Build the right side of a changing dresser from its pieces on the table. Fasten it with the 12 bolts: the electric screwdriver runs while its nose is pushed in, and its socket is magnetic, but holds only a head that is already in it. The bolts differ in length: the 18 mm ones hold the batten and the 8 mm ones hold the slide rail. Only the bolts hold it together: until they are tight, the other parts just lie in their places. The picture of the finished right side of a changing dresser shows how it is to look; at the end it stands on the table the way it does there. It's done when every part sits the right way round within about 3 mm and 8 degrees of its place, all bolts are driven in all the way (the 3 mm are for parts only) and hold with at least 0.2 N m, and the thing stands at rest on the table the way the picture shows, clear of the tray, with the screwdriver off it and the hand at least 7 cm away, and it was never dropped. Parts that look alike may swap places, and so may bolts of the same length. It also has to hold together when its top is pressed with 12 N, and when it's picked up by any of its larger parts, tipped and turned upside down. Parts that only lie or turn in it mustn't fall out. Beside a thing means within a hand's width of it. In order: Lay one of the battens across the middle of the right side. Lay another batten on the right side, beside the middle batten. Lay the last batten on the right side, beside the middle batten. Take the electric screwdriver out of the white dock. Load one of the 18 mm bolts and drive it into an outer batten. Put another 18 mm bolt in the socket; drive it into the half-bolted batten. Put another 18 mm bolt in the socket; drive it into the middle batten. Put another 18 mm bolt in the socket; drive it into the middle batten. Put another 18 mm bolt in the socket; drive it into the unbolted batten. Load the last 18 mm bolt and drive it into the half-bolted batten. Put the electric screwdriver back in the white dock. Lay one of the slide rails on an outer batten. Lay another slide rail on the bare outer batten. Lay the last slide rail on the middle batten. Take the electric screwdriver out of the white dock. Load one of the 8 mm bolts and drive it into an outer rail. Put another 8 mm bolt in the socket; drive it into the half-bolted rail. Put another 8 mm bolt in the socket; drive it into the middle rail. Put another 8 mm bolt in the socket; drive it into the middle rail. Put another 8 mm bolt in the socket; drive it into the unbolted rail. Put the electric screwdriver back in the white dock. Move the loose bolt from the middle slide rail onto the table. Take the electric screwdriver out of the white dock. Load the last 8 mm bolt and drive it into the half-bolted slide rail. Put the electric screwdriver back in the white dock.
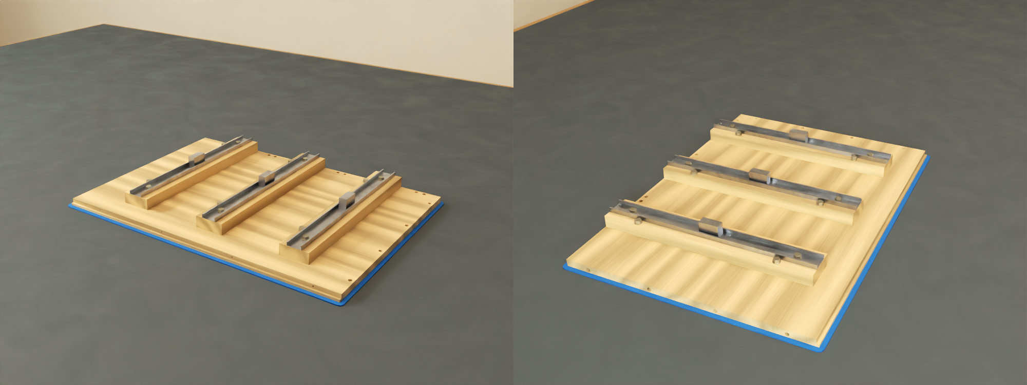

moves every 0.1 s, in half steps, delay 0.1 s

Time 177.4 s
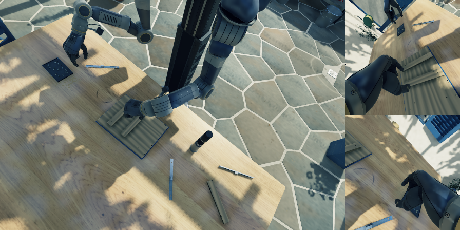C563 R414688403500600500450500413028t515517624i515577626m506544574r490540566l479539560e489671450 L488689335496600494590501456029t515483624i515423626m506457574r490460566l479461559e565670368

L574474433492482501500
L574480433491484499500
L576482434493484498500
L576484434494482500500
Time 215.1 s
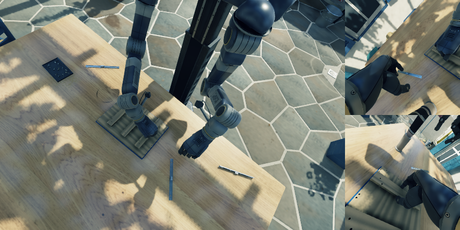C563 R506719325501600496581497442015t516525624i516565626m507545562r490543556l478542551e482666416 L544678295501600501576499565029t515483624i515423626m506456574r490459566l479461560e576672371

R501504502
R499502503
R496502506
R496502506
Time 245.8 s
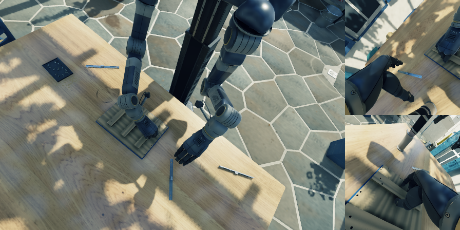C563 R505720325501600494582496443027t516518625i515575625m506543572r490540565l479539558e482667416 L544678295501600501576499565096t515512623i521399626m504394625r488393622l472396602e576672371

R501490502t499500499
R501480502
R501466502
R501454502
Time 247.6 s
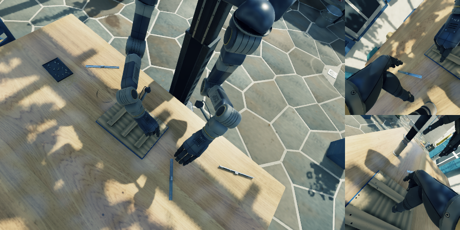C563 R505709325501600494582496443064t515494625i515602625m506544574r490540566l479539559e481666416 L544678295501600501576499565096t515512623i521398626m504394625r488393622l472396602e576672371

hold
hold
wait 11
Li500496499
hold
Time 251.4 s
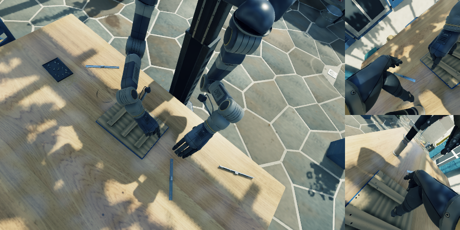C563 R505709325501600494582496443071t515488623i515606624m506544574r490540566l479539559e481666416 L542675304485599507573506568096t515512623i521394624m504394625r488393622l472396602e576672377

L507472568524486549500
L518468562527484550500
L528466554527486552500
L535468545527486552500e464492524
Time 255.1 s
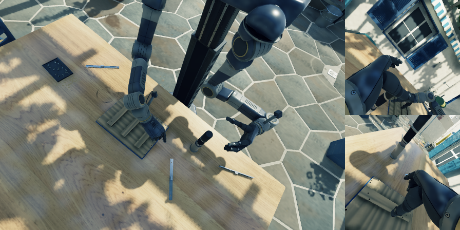C563 R513709320500600494582496443071t515488623i515606624m506544574r490540566l479539559e489667411 L582653307402491517516511598096t515512623i521394624m504394625r488393622l472396602e578671373

L499528503
L497542503
L499552503
L499560503
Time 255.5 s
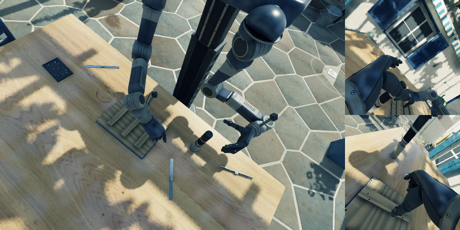C563 R513709320500600494582496443071t515488623i515606624m506544574r490540566l479539559e489667411 L582661307402491517516511598096t515512623i521394624m504394625r488393622l472396602e578671373

L498564501
L498566501
L498554501
L499538503
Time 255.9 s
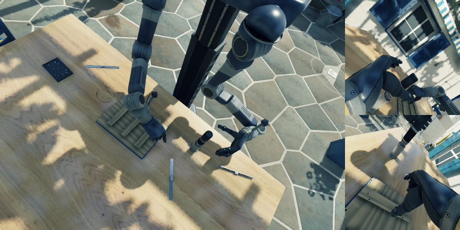C563 R513709320500600494582496443071t515488623i515606624m506544574r490540566l479539559e489667411 L581675306402491517516511598096t515512623i521394624m504394625r488393622l472396602e578671372

L501530502
L501524502
L498516501
L498512501
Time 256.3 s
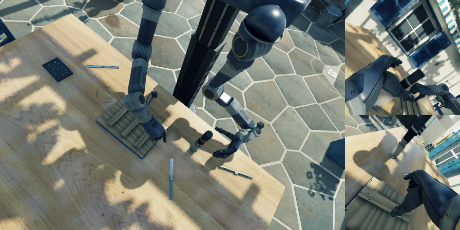C563 R513709320500600494582496443071t515488623i515606624m506544574r490540566l479539559e489667411 L581682306402491517516511598096t515512623i521394624m504394625r488393622l472396602e579671370

L499508503
hold
hold
hold
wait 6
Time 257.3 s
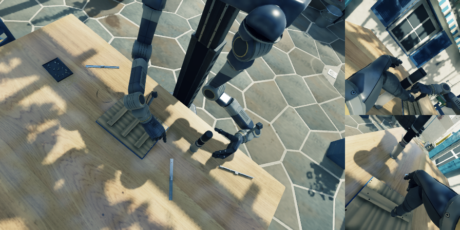C563 R513709320500600494582496443071t515488623i515606624m506544574r490540566l479539559e489667411 L581683306402491517516511598096t515512623i521394624m504394625r488393622l472396602e580672370

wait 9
L501500502
hold
hold
hold
hold
L497498503
L491496505
L479496507499500498500
L464494511499500496500
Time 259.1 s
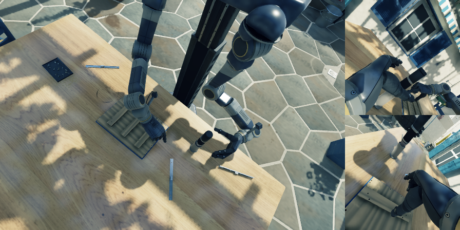C563 R513709320500600494582496443071t515488623i515606624m506544574r490540566l479539559e489667411 L580683306402491517516511598096t515512623i521394624m504394625r488393622l472396602e579671371

L451492511499500496500
L443492514499500496500
L443494514
L445496513e483490540
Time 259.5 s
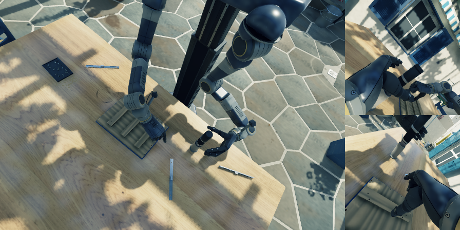C563 R513709320500600494582496443071t515488623i515606624m506544574r490540566l479539559e489667411 L570682308402495518517511598096t515512623i521394624m504394625r488393622l472396602e576670380

L449496512500500500500
L453496511
L458498509
L469498507
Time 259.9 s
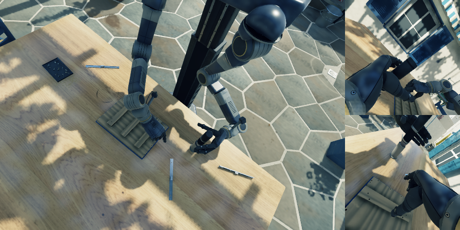C563 R513709320500600494582496443071t515488623i515606624m506544574r490540566l479539559e489667411 L559682310402495518517511598096t515512623i521394624m504394625r488393622l472396602e573668388

L479498507
L487500505
L494500502
hold
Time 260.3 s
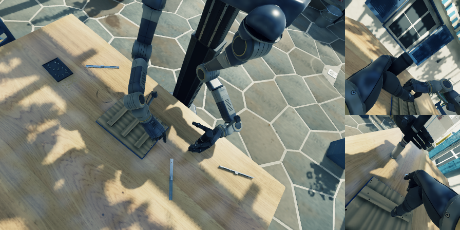C563 R513709320500600494582496443071t515488623i515606624m506544574r490540566l479539559e489667411 L553681311402495518517511598096t515512623i521394624m504394625r488393622l472396602e572667392

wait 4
Lt503493502i500517503m500506500r500501500
Lt510475504i500550494m501532496r500521502l500506503
Lt516449497i499565466m501562468r501555487l502534506
Lt513435482i499543440m501557446r502567456l506563487
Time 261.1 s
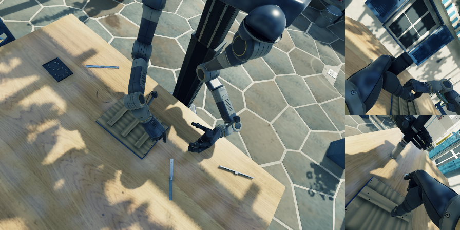C563 R513709320500600494582496443071t515488623i515606624m506544574r490540566l479539559e489667411 L553682311402495518517511598079t518504625i521416627m504404625r488398622l472398603e572667392

Lt508449478i499515450m501530447r502546441l506559455
Lt504476485i500496473m500507473l500531449
L501498502t504487488i500496489m500500489r500500481l501503465
Lt503492493i500495488m500499490r501498487l501495480
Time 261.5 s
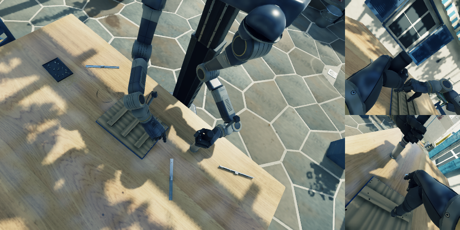C563 R513709320501600494582496443071t515488623i515606624m506544574r490540566l479539559e489667411 L552681312402494518518511598000t532443609i520463575m505462576r490466574l477466573e572667392

Lt501493495i501494488m501498489r501496486l501493481
Li501493488m501497488r501495486l500492480
Li501492487m501496488r500494485l500490480
Lt499496498i501491486m500495487r500493485l500490479
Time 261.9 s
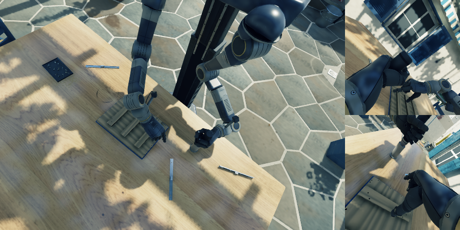C563 R513709320501600494582496443071t515488623i515606624m506544574r490540566l479539559e489667411 L552681312402493518518512598000t535438604i520464573m505464573r490468571l477468569e572667392

Lt498495497m500494487r500492483l501489479
Lt498494496i501491486m500493486r500491483l501490479
Lm500493485l501489480
Lt498494496i501491486r500491483l501490479
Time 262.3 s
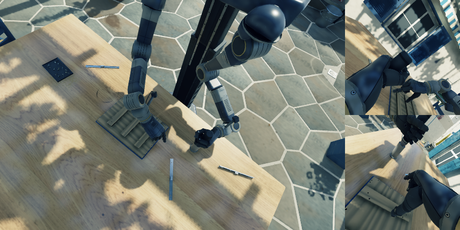C563 R513709320501600494582496443071t515488623i515606624m506544574r490540566l479539559e489667411 L552681312402493519518512598000t535438604i520464572m505464573r491468570l478468569e572667392

Lt498493496l501489479
Lm501493484l501490478
Lt499496497i501491485r500491482
Lt500497498l501489477
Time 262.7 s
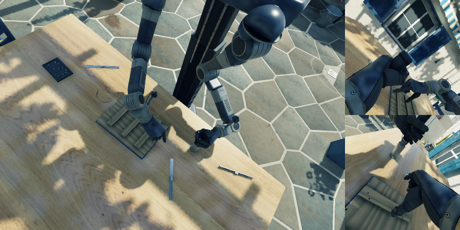C563 R513709320501600494582496443071t515488623i515606624m506544574r490540566l479539559e489667411 L552681312402493519518512598000t535437603i520464572m505465572r491468569l478469568e572667392

Lt500498499m500493484l501489477
Lr500491482
Lr500491481
hold
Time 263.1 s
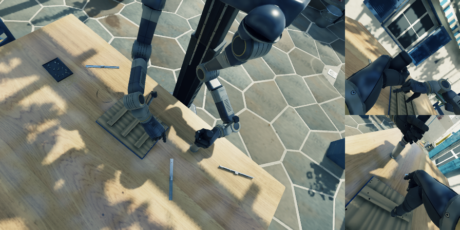C563 R513709320501600494582496443071t515488623i515606624m506544574r490540566l479539559e489667411 L552681312402493519518512598000t536438603i520465571m506465571r491469569l479470567e572667392

Ll501489477
Lr500490482
Lm500492484
hold
Li500491486l501489477
hold
Lr500489483
hold
Lt498496498m500493483
hold
Lt498495498
Lt498495497
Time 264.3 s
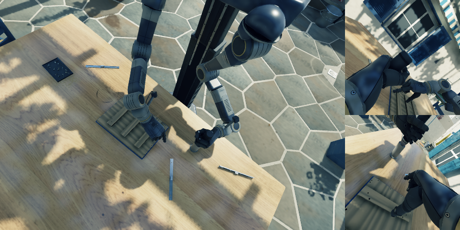C563 R513709320501600494582496443071t515488623i515606624m506544574r490540566l479539559e489667411 L552681312402493519518512598000t535437603i519465571m505466571r491471567l479470567e572667392

Lt498494497r500489484
Lt498493496l500489477
hold
Lt498493496
Lt498492495
Li501491486
Lm500492484r499489484
Lt497492495
Lt497491494l500489477
hold
hold
Lt498491494r500489485
hold
Lt498490494i501491485
Ll500489477
hold
hold
Lt497490493
Li502491485
hold
hold
Lt499496498
Lt499498499
Lt499499499
Lr499489485
hold
Lt499497499
Li501491486
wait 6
Li500490486r500489485
hold
hold
Lt498496498
hold
Lt498495497
hold
Lt498494497
Lt497494496
Lt497493496i501490486
hold
Lt498493496
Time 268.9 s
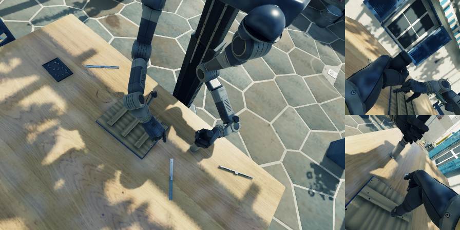C563 R513709320501600494582496443071t515488623i515606624m506544574r490540566l479539559e489667411 L552681312402493519518512598000t535436603i519465571m506466571r491470567l478471567e572667392

Lt498492496
Lt498492495
Lm501492484l499489477
Lt498492495
Lt498492495i502491486
Lt498491495m500492484l500489477
Lt497491494r499489486
Lt498495497
Lt499498498
Lt499498499
Lt499498499
Lr500490484l500489477
hold
hold
hold
Ll501489477
Li501490487r500490483
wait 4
Lt498496498
hold
Lt497495498i500490487r499490482
Lt497494498
Lt497494497m500492485l500489477
Lt497493496i501490487
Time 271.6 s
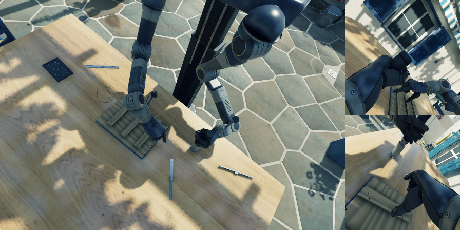C563 R513709320501600494582496443071t515488623i515606624m506544574r490540566l479539559e489667411 L552681312402493519518512598000t535437604i519465571m506466571r491470567l479471567e572667392

hold
Lt498493495
Lt498492495r500489484
hold
hold
Lt498492495
hold
hold
Lt498491495i502490487
Lr499489485
Lt497491494
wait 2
Lt497491494
Li502491486
hold
Lt497490494
Lt498493496
Lt499497499
Lt499498499
Li501491486
Lt498497498
Lr500488486
hold
Lt498496498m499492485
hold
Lt498495497r499489485
Lm500492485
Lt497494497
Lt497494497
Lt497493496
hold
Lt497492496
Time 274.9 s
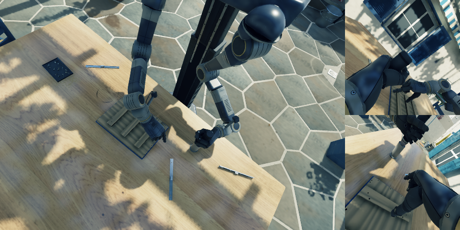C563 R513709320501600494582496443071t515488623i515606624m506544574r490540566l479539559e489667411 L552681312402493519518512598000t535436603i519465571m505466571r491471567l478471567e572667392

Lt497492496
Lt497492495
hold
hold
Lt497492495m500492485
Lt497491495
hold
Lt497491494
Li502490487
hold
Lt497491494
hold
Lt497490494
Lr499489486
Lm501492485
hold
hold
Lt497490493m500492485
Li502491486
hold
hold
hold
Lt498490493
hold
hold
Li501491486
hold
hold
Lm500492485
Lt498490493
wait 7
Rt500508502i500497501 Lt498491494
R494496506502498499500t501515501i500489501 L509498501
R479494514503498501500t501516497i500489501 L509492501
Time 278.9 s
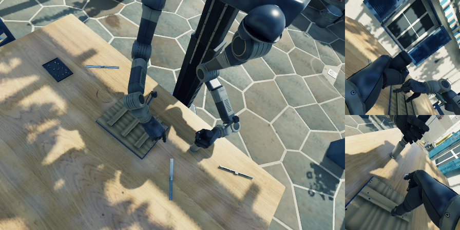C563 R512709320501600494582496443067t515492624i515604624m506544574r490540566l479539559e489667411 L552681312402493519518512598000t536434601i519465571m506466571r491470567l478471567e572667392

R456490526504504501500t500512494i500487498 L507478502
R438488540508512497500t500511487i500487488 L503464503r500489485
R421490548507526495500t501510486i501486483 L501450504m499492485
R414494550504540494500t501512489i501489486 L498438505
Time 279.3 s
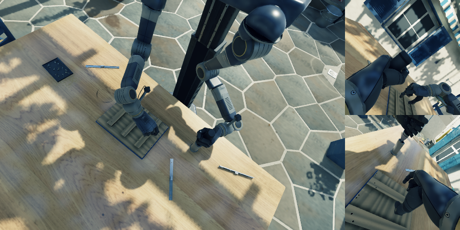C563 R502707326502600498578497438037t515511615i515583618m506544574r490540566l479539559e488668414 L552676312402493518517511598000t536434601i519465571m506466571r491470568l479471566e572666393

R413496553502546493500t501513494i501490493 L495428504499500496500i502491485
R413496553502548493500i501490499 L497422503
R415500552502550495500t501510499i501488500 L496424508497502497500m500492485
R417502551501548496500i502488500 L493436517493506498500
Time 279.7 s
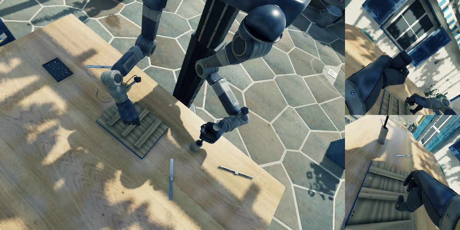C563 R482706338507600498551495414017t517525607i517570608m506544574r490540566l479539559e493671426 L551660312402495518517511598000t536435601i520465571m505466571r491470568l479471566e571665396

R417502551501548496500i501494500 L484462533485516499500
R414500550501548496500t501505500i501495500 L473490548476526498500t498491495r499490484
R412502551501548496500t500503500i500499499 L466514559467534497500
R411504553500548494500t500500498i501493497m500500499r500500499l500500499 L462534565461540497500
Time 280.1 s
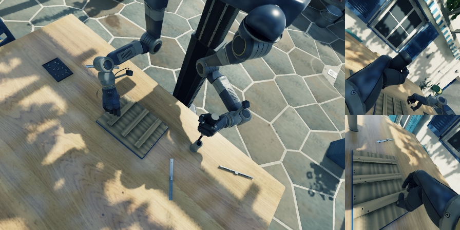C563 R463707349509599495515494401006t518532607i518561608m506544574r490540566l479539559e499672433 L547654321405500532531524592000t536435602i520465571m505466571r491470568l479471566e571664398

R413504555500548494500t500507495i502486493m500500497r500500497l500501498 L461544569458540496500
R415502552501548496500t502515491i504482489l501500497 L462548571460540495500r500490483
R415502552502548495500t502513494i503488493m500500497r500500497l501501497 L461552569462538495500e545502501
R415504552502548493500t499496504i498509505m500500502r500500502l500500502 L461554567463538497500t497491493e560502502
